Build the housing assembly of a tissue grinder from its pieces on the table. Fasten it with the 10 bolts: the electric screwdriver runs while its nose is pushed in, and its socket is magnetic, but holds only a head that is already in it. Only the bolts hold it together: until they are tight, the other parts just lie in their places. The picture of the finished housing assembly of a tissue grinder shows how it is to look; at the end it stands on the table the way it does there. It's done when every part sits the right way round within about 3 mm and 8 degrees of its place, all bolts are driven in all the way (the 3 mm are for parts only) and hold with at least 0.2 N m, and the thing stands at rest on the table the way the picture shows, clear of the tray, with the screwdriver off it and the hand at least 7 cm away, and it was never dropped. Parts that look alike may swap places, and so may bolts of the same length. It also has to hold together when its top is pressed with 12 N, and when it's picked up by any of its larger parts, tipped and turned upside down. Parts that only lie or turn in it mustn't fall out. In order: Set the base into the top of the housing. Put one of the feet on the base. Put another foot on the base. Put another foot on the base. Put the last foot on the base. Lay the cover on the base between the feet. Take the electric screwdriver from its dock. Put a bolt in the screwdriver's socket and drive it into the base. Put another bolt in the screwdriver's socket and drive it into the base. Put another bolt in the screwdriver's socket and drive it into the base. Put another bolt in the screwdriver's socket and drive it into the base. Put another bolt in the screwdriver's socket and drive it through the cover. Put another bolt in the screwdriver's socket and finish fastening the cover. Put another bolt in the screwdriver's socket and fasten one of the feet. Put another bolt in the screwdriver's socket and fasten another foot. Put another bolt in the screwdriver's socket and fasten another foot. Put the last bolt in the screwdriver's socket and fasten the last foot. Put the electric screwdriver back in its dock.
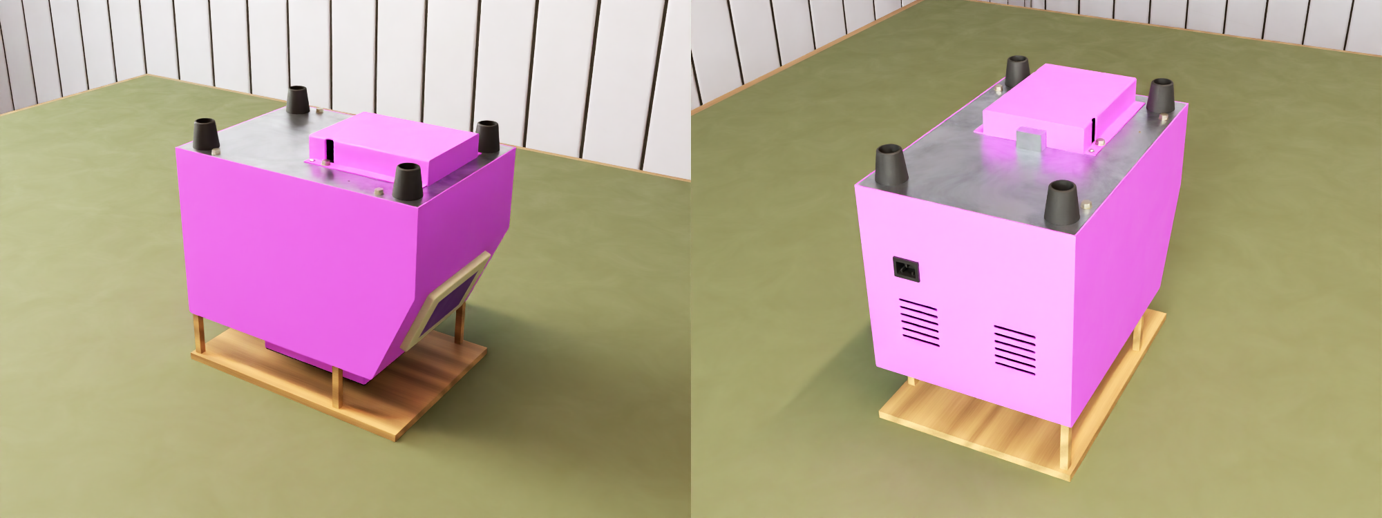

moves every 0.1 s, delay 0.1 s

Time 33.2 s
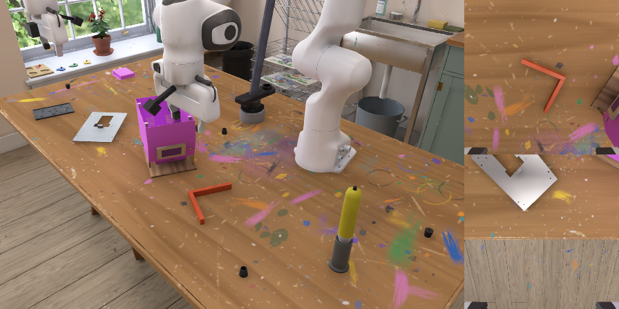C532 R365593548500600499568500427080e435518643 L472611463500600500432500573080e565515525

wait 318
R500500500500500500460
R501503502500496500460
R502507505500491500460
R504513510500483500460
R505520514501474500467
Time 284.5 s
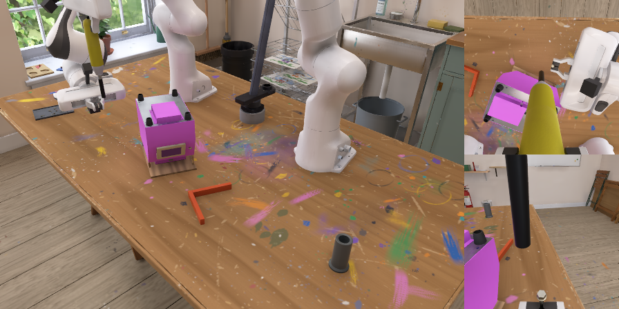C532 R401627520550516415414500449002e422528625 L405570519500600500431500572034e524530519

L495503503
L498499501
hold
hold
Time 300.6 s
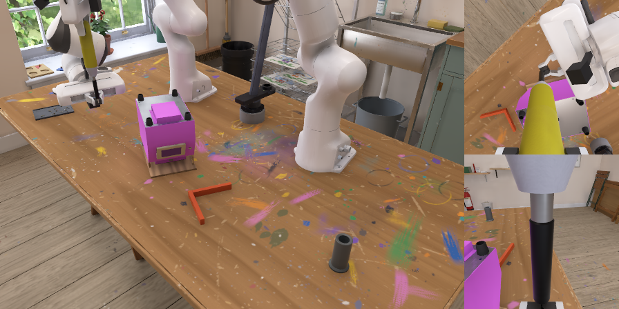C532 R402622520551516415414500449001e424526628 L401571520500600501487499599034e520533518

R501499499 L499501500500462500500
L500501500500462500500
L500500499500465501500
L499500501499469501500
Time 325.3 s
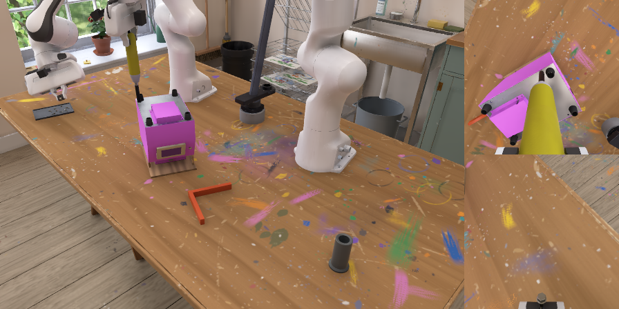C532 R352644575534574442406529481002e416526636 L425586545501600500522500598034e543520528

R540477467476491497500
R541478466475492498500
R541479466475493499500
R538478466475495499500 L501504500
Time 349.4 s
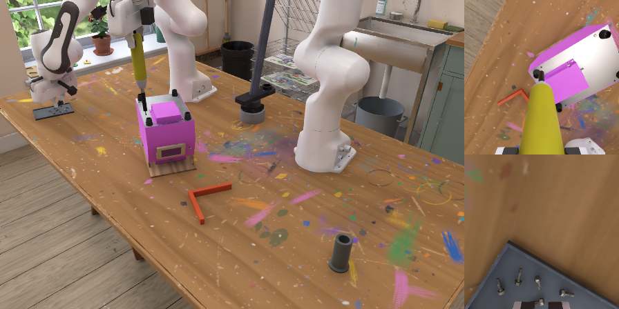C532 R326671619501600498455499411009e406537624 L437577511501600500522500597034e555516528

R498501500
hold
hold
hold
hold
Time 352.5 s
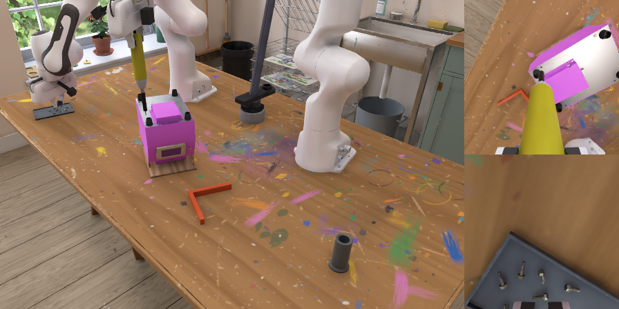C532 R326672620500600500455500411009e406538623 L437577511501600500522500597034e555516528

hold
hold
hold
hold
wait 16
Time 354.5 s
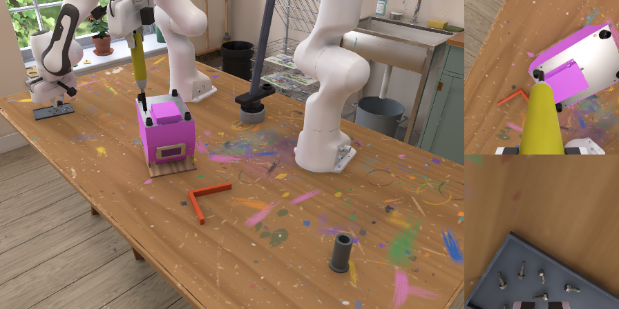C532 R326672620500600500455500411009e406538623 L437577511501600500522500597034e555516528

hold
hold
hold
hold
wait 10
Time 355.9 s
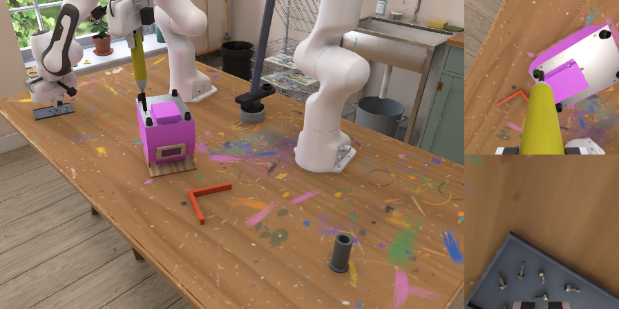C532 R326672620500600500455500411009e406538623 L437577511501600500522500597034e555516528

hold
hold
hold
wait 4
R500501500500499500500 L500499500
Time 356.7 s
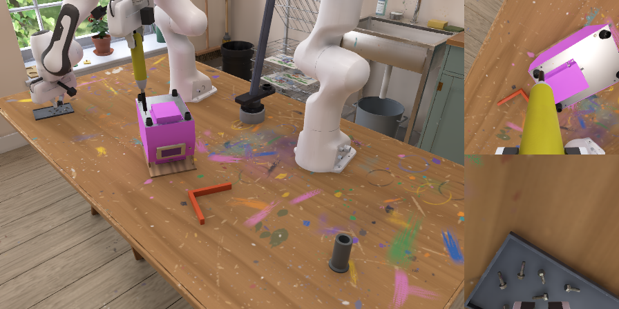C532 R326672620500600500455500411009e406538623 L437577511501600500522500597034e555516528

L499501500
R500503500500498500500 L499503501
R499505500500496500500 L500505501
R500507500500495500500 L500506501
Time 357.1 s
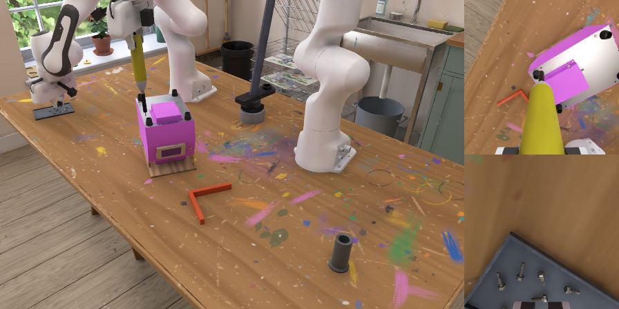C532 R326673619500600500458500409009e405539623 L437578511501600500522500598034e555516528

R500507500500494500500 L499507499
R500508500500495500500 L499507499
R499508499500496500500 L499506499
R499507500500497500500 L499504500
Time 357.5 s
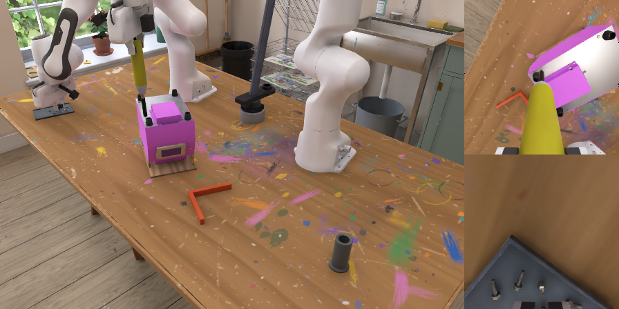C532 R325676619500600500465500406009e403540623 L436581511501600500522500597034e554517528

R499506500 L500503500
R499504500 L500503500
R499503499 L500502500
R500502500 L499502500
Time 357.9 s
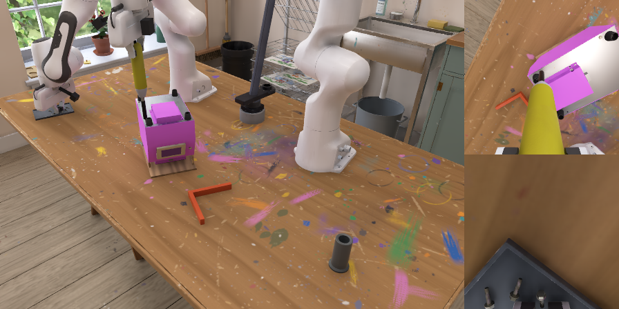C532 R325678619500600500467500406009e401542622 L436583511501600500522500597034e554517528

L500502500
R500501501
hold
hold
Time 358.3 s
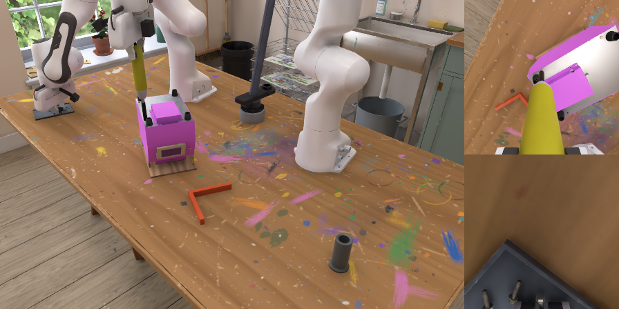C532 R325679619500600500467500406009e401543622 L436584511501600500522500597034e554517528

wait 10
R500500500500500500497
L500500501
L500501501
R500500500500500500497 L501501501
L501502500
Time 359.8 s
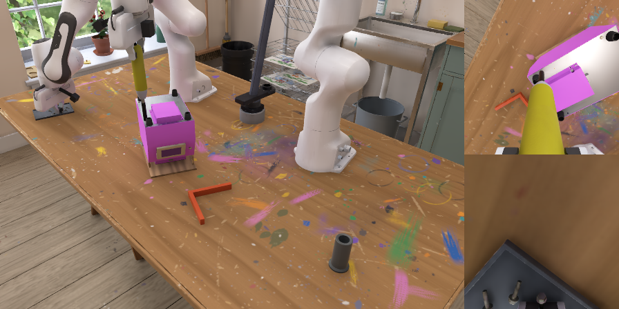C532 R325679619500600500467500406003e401543622 L436584511501600499522500598034e554517528

L501504500
L500505500
hold
R500500500500500500508 L500504500
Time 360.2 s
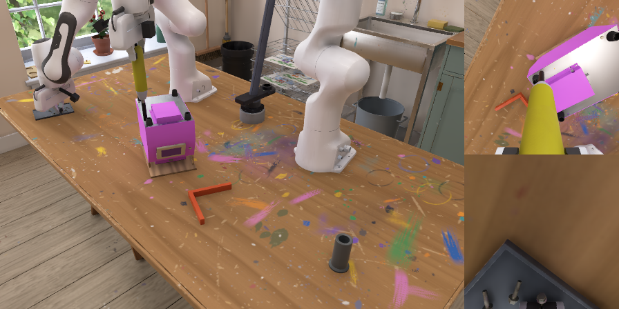C532 R325679619500600500467500406002e401543622 L436585511501600499522501598034e554517528

hold
hold
hold
hold
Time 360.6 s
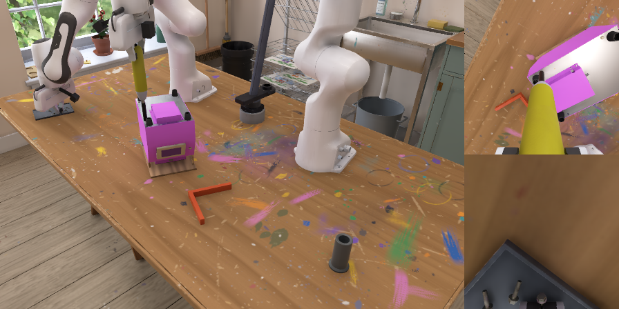C532 R325679619500600500467500406002e401543622 L436585511501600499522500597034e554517528

R500499500
R500497500 L500504500
R500492500
R501485499
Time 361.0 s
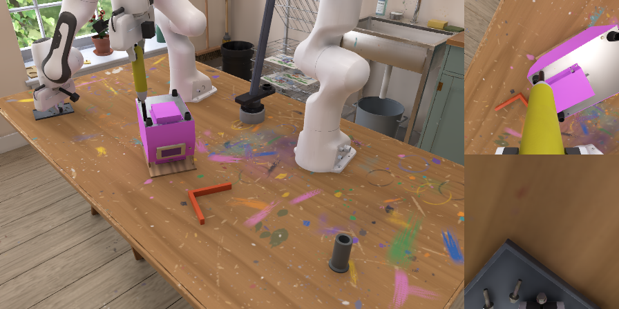C532 R325678619500600500467500406002e401542622 L436585511501600499522500598034e554517528

R502478496499500499500 L500504500
R506475491497502498500
R515475484493504495500 L500505500
R523475475489506492500
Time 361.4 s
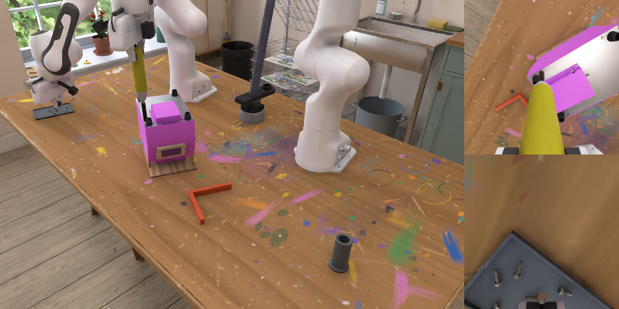C532 R326670618501600498465498406002e406537625 L436586511501600499522500598034e554517528

R529475469486508490500
R533476464484510487500
R534477461483510485500
R532478459483510484500 L500504499
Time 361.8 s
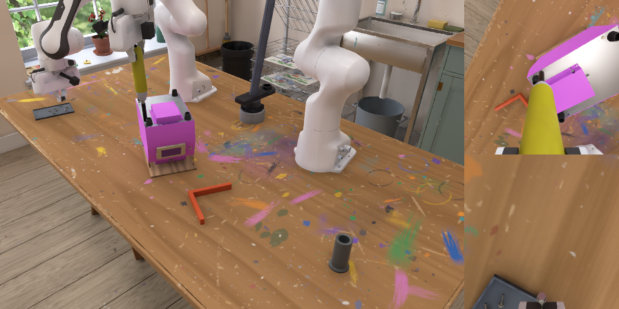C532 R338660605512597478454486413002e413528633 L436586511501600499522500597034e554517528

R532477459483509484500 L500505499
R534477459483509483500
R533475460483509483500
R533474460484508482500
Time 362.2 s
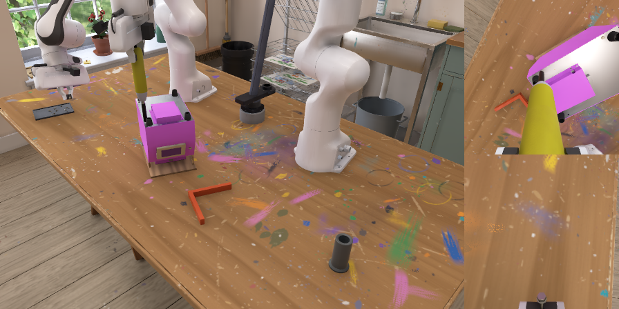C532 R352650588528584452438478425002e418524638 L436586511501600500522500597034e554517527

R534474459485507482500 L500505500
R534475458485506481500
R534475459485506481500
R534474460485506480500
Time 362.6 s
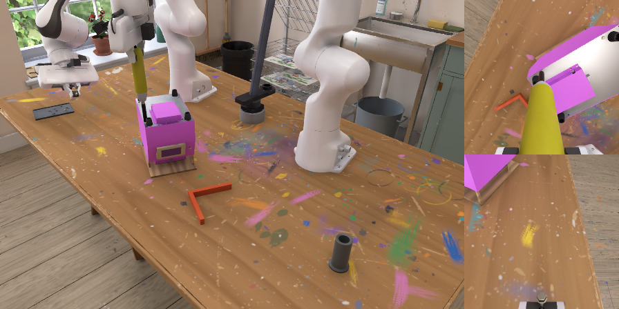C532 R366639570540562432424481438002e421523639 L436586511501600500522500598034e553517527

R533475459485505480500
R531477460486504480500
R529479464487503482500 L501505500
R524482471489502485500
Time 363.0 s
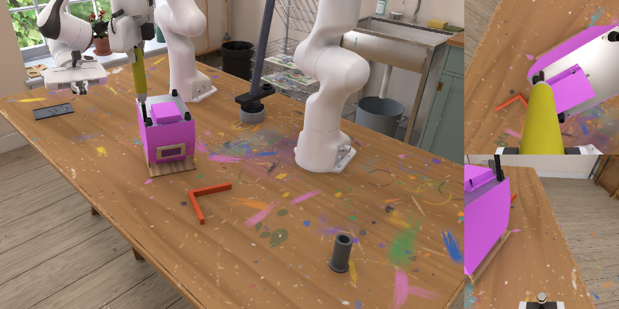C532 R380629553548534419416492447002e423523638 L436586511501600500522500597034e553517527

R517487481493501490500 L500505500
R509492490496501494500
R504497496
R501500499499500499500
